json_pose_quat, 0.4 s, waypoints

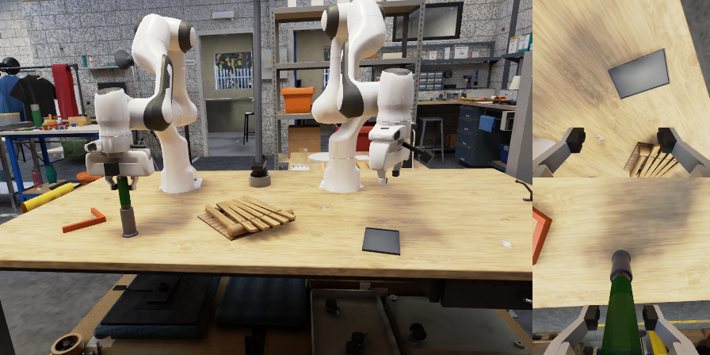R 540 -344 159, 2 0 -100, 7 100 0, 48. L 520 440 180, -1 0 -100, 82 -57 0, 80. Camera 1460 198 436, -96 -11 -26, -10 99 -4
{"right": {"position": [0.540, -0.344, 0.159], "rotation": [0.008, 0.033, 0.999, 0.000], "gripper": 0.048}, "left": {"position": [0.520, 0.440, 0.180], "rotation": [0.001, -0.887, -0.463, 0.004], "gripper": 0.080}}

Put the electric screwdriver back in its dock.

{"right": {"position": [0.540, -0.345, 0.196], "rotation": [0.006, 0.028, 1.000, 0.002]}}
